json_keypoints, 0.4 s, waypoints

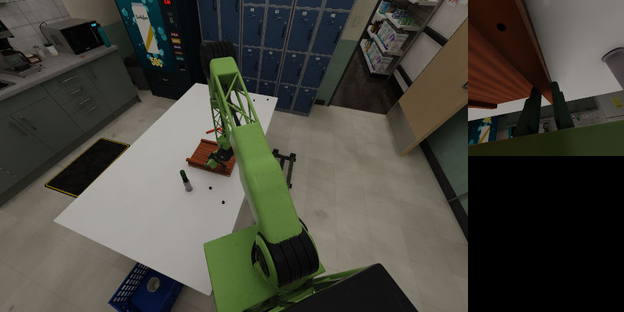R 717 123 65, 39 52 -76, -80 60 0, 20. Base. Head -19 50. Camera 13 169 964, 61 -21 -77, -33 -94 0
{"arm": {"points": [670.7, 60.7, 156.7, 733.2, 110.9, 65.2, 701.6, 134.7, 65.2]}, "base": [0.0, 0.0, 0.000], "head": [-0.335, 0.872]}

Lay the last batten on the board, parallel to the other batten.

{"arm": {"points": [679.1, 53.4, 136.7, 733.5, 109.8, 45.2, 717.5, 121.7, 45.2]}, "base": [-0.6, 0.4, 0.001], "head": [-0.333, 0.872]}
